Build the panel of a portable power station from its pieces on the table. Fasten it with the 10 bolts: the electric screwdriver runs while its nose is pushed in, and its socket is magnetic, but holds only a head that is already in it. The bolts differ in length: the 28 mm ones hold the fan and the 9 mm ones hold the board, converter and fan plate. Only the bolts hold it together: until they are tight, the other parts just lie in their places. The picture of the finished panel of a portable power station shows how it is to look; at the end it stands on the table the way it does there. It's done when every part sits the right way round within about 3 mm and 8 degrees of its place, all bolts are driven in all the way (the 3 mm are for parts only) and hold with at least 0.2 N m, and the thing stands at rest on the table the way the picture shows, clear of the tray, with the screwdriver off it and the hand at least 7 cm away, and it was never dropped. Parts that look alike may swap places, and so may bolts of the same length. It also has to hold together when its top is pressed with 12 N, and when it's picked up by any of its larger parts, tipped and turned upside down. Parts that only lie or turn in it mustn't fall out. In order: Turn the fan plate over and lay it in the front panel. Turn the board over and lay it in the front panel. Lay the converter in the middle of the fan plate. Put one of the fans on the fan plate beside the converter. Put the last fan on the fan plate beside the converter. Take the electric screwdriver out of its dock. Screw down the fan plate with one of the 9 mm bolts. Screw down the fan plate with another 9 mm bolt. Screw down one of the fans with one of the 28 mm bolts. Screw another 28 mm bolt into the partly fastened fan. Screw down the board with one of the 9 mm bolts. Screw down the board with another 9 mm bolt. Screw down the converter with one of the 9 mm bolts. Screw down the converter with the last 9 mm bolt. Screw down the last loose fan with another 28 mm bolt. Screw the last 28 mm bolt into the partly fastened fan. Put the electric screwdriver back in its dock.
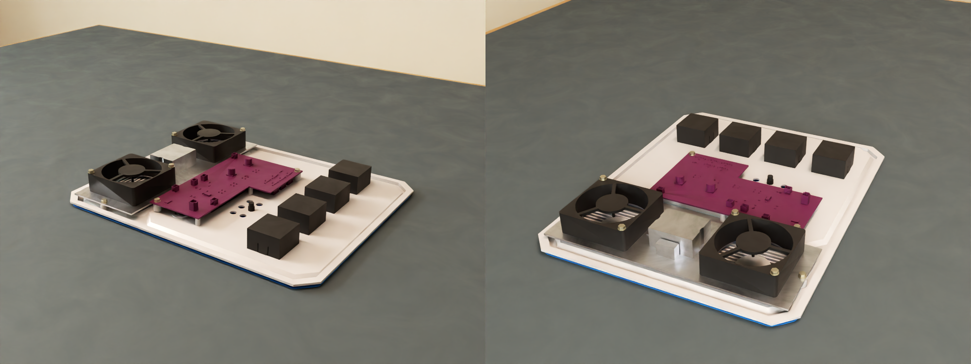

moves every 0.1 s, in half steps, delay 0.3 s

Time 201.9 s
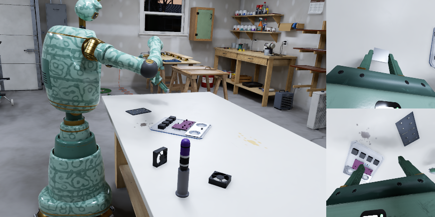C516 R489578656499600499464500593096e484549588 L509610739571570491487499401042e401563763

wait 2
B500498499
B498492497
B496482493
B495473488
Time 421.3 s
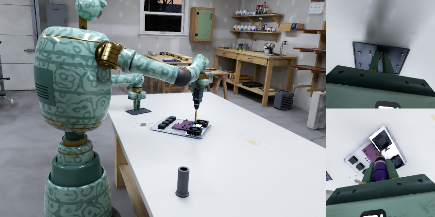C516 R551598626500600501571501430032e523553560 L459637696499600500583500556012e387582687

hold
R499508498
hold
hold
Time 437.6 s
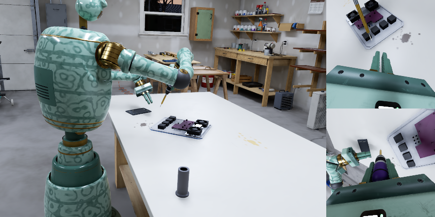C516 R512584646466588533563547438032e522556560 L484615668548565441413531463007e385575693

R577496481489498488500 L460512515545576477500
R576496480488498486500 L461512514541576479500
R577500481487500485500 L462512516539578478500
R576502484487500485500 L461514517535580481500
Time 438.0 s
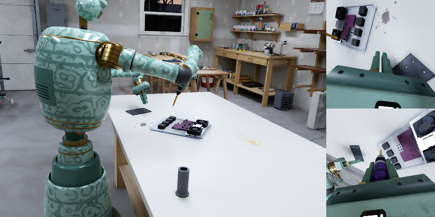C516 R528583643472593525567537436032e523551563 L475617671533578446418552526007e385573695

R575502485487500485500 L459518518533582485500
R577504486486502483500 L459518518531582489500
R581508484488502482500 L461516517529582490500
R577508486488502482500 L461518517526584492500
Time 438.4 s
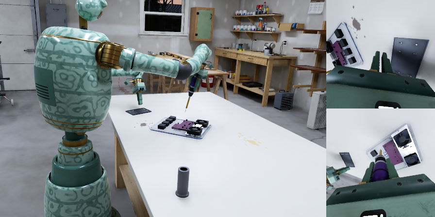C516 R545583639481597515571524434032e523547568 L467620675517588456459547578007e385571696

R570510486489502483500 L461520517524584496500
R555510489493502486500 L464522518522582497500
R536508490495502489500 L465520519519578499500
R522506493495502493500 L470516516516568501500
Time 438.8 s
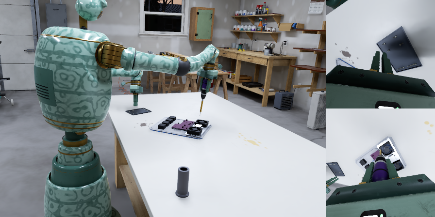C516 R564586636494600505572507431031e522543577 L457625680500596472526527593007e385571697

R508506497498500497500 L476512511511548502500
L486508507507528503500
R500500500 L492502503503514501500
L497500499500504500500
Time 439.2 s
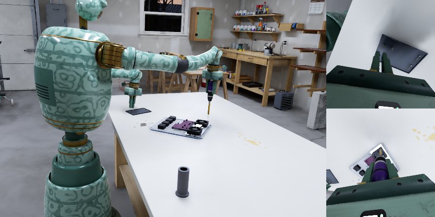C516 R571588634500600501571501430032e520542582 L451629683491599487568516572007e384572696

hold
hold
R499496498
hold
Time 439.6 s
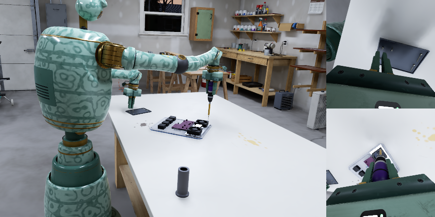C516 R571589634500600501572500430032e520542583 L449630684488599491577515562007e383572696

hold
hold
hold
hold
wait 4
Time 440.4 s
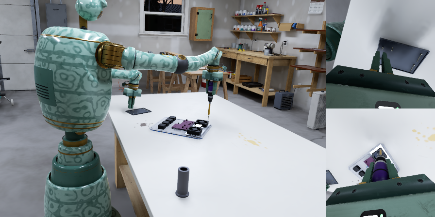C516 R571589634501600501571500430032e520542583 L449630684488599491577515562007e384572696

hold
hold
hold
hold
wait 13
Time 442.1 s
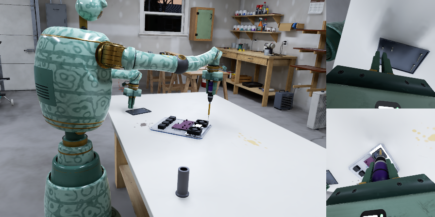C516 R571589634501600501571500430032e520542583 L449630684488599491577515562007e384572696

L500500500
R499498498 L500504500
R499500498 L499508498
R501504497 L497514499
R501504497 L498518501
R499504498 L498518501
R497502499 L497514499
